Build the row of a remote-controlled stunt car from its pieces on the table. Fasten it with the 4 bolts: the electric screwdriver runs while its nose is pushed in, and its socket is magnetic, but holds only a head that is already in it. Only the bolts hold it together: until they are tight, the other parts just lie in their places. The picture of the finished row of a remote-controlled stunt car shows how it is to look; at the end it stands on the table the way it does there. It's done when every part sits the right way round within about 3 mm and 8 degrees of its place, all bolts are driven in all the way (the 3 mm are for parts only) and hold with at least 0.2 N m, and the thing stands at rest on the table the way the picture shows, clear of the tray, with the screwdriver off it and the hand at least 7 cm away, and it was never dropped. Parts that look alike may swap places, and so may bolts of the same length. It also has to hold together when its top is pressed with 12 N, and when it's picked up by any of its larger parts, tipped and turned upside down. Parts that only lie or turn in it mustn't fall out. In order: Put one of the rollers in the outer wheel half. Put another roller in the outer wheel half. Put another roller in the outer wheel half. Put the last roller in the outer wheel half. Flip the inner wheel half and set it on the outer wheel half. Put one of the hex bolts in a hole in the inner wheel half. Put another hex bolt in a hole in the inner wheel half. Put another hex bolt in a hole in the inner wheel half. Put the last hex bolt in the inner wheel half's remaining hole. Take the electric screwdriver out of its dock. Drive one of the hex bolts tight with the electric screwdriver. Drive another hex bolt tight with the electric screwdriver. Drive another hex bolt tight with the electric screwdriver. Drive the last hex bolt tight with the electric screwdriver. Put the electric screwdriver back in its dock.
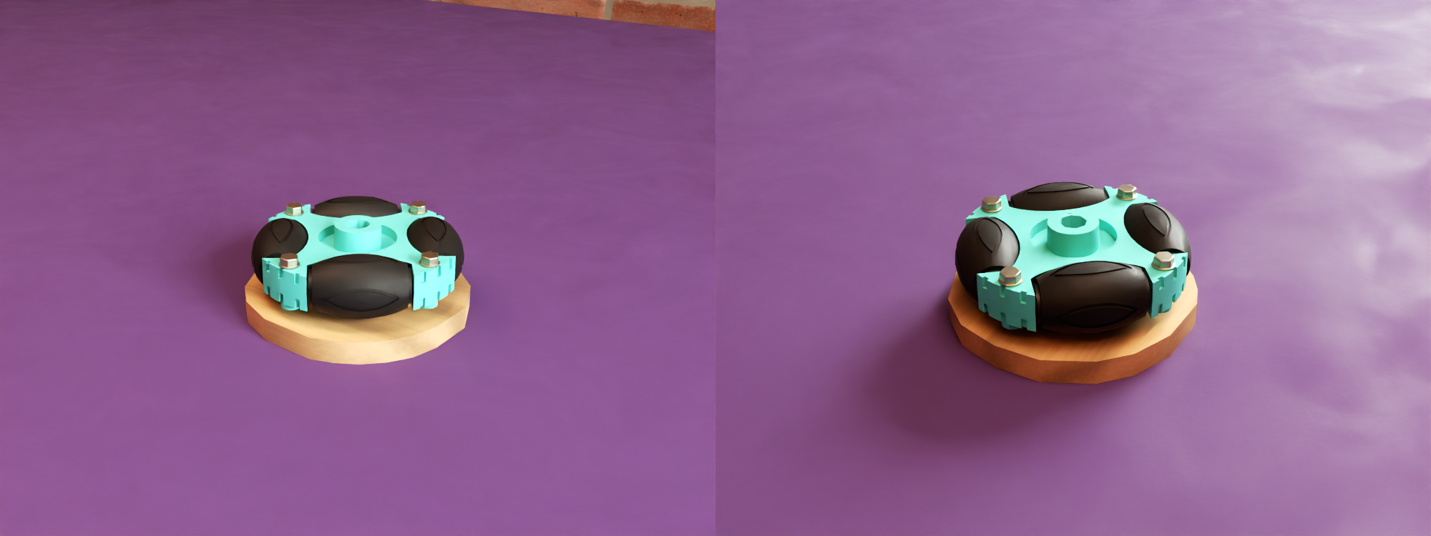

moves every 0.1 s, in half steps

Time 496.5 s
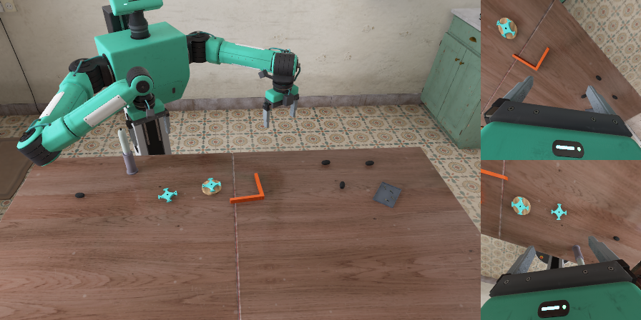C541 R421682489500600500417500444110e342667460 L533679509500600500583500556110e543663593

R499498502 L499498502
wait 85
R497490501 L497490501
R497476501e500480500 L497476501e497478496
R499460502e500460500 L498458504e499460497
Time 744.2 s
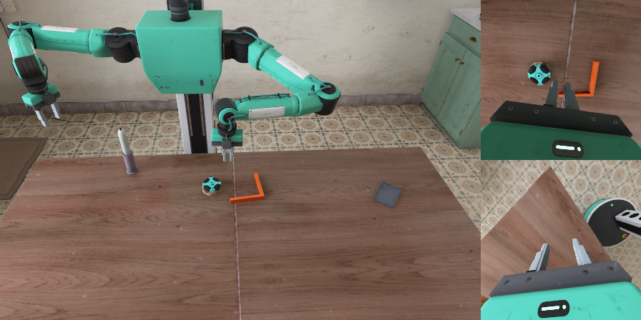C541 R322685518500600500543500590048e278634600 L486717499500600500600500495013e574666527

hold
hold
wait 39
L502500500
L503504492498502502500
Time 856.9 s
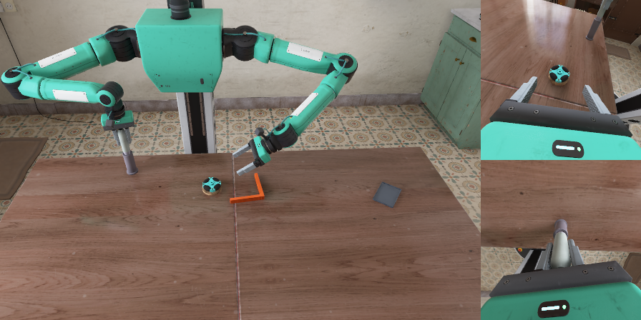C541 R383711519501600499403500475030e293657542 L493720497416553487484500599095e598656567

hold
R500498502
hold
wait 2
R500500502500500500522
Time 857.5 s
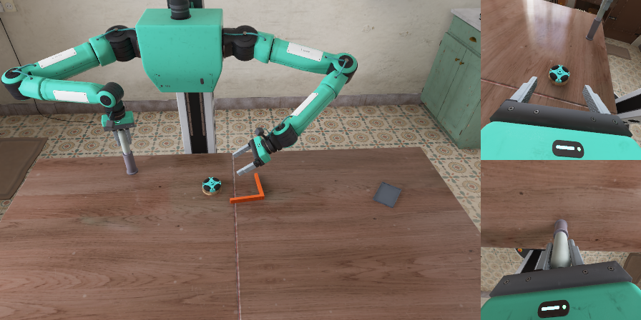C541 R383712519500600499403500475030e293657542 L493720497416553487484500599095e598656567

hold
hold
hold
R498496502
R498480502
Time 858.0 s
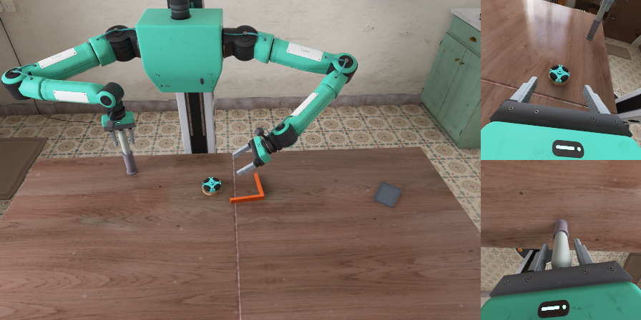C541 R383712519500600499403500475052e293657542 L493720497416553487484500599095e598656567

R500460500
R500442500
R500428500
R498424502
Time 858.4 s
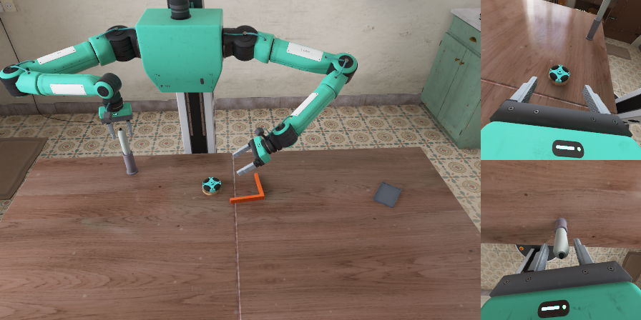C541 R383701518501600499403500475052e293652541 L493720497416553487484500599095e598656567

R498424502
R498432502e503464492
R498446502
R498470502
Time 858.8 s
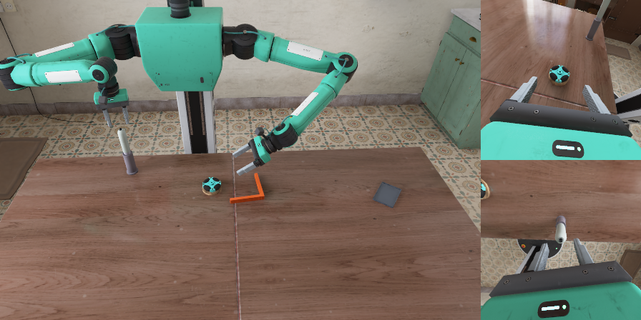C541 R383687518500600499403500475052e293645539 L493720496416553486484500599095e598655567

R500490502
R500498502
hold
hold
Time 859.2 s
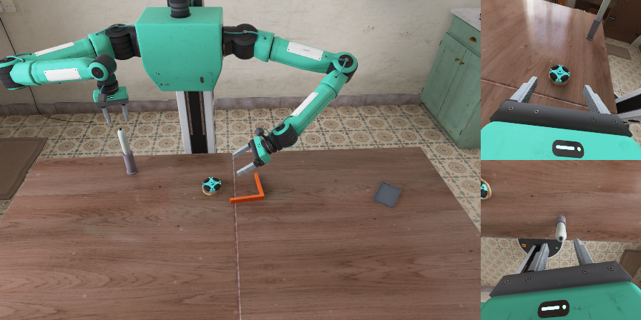C541 R383686518500600499403500475052e293645539 L493720497416553487484500599095e598655567

hold
hold
hold
hold
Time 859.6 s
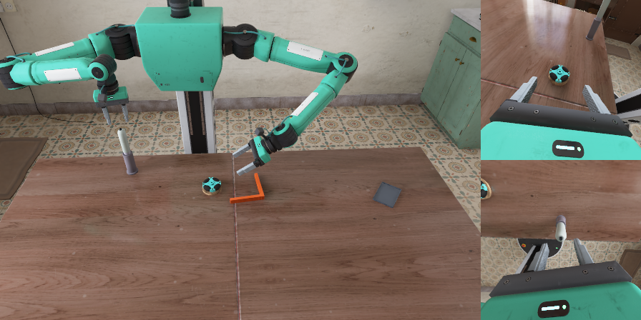C541 R383686519500600499403500475052e293645539 L493720497416553487484500599095e598655567

hold
hold
hold
hold
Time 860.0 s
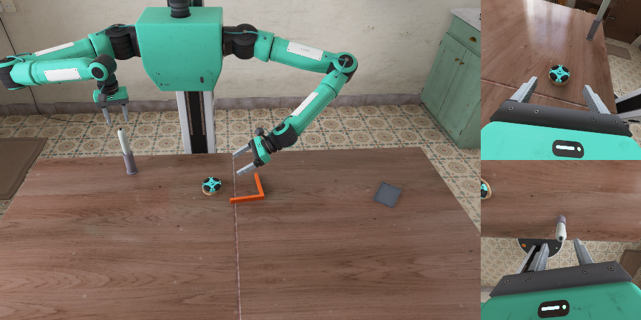C541 R383686519500600499403500475052e293645539 L493720497416553487484500599095e598655567

done
